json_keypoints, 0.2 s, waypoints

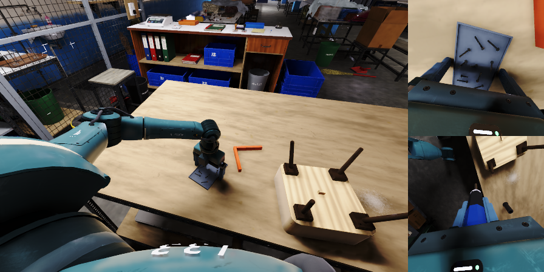R 399 -312 389, 0 0 -100, 99 17 0, 31. L 473 239 12, 1 0 -100, -11 -99 0, 110. Base. Head 30 42. Camera 102 42 577, 64 38 -67, 51 -86 0
{"right": {"points": [398.7, -311.8, 508.5, 373.5, -316.4, 388.5, 424.2, -307.7, 388.6]}, "left": {"points": [472.6, 239.0, 132.1, 466.4, 174.4, 12.1, 480.3, 303.4, 12.1]}, "base": [0.0, 0.0, 0.000], "head": [0.530, 0.735]}

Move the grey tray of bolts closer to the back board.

{"right": {"points": [398.5, -311.5, 510.0, 388.7, -313.4, 390.0, 408.7, -310.0, 390.0]}, "left": {"points": [472.6, 238.9, 144.1, 466.3, 174.5, 24.0, 480.3, 303.4, 24.2]}, "base": [-0.1, 0.2, 0.000]}
